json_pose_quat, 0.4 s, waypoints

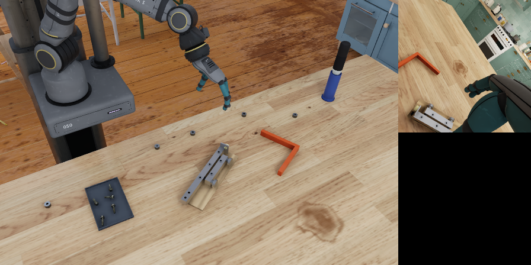R 463 318 231, -4 -3 -100, 95 32 -5, 81, tips 13 -10 103, 18 89 104, 3 89 105. Base. Camera 1116 -98 846, -62 36 -70, 49 87 1
{"arm": {"position": [0.463, 0.318, 0.231], "rotation": [0.008, -0.582, -0.813, 0.022], "gripper": 0.081, "thumb": [0.013, -0.010, 0.103], "index": [0.018, 0.089, 0.104], "middle": [0.003, 0.089, 0.105]}, "base": [0.000, 0.000, 0.000]}

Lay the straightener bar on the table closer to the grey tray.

{"arm": {"position": [0.463, 0.313, 0.233], "rotation": [0.009, -0.582, -0.813, 0.021]}, "base": [0.001, -0.080, -0.002]}
